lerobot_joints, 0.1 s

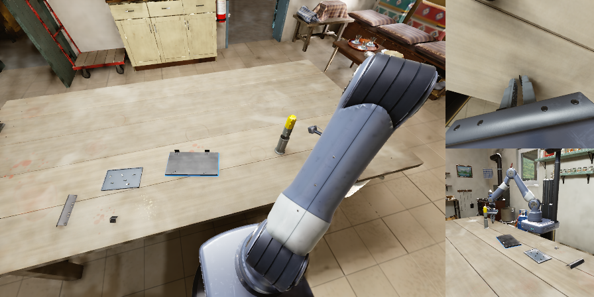R joints 52 43 90 0 47 91, 337 -356 38, 0 0 -100, 60 -80 0, 13. Torso joints 430. Base. Camera 14 133 690, 60 -16 -78, -25 -97 0
{"j1.pos": 52.2, "j2.pos": 42.7, "j3.pos": 90.4, "j4.pos": 0.0, "j5.pos": 46.6, "j6.pos": 90.9, "grip.pos": 12, "t1.pos": 430.0, "forward.pos": 0.0, "left.pos": 0.0, "turn_left.pos": 0.0}

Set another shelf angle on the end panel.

{"j1.pos": 52.3, "j2.pos": 44.1, "j3.pos": 90.7, "j4.pos": 0.0, "j5.pos": 44.9, "j6.pos": 90.8, "grip.pos": 12, "t1.pos": 430.0, "forward.pos": 0.1, "left.pos": 0.2, "turn_left.pos": 0.0}
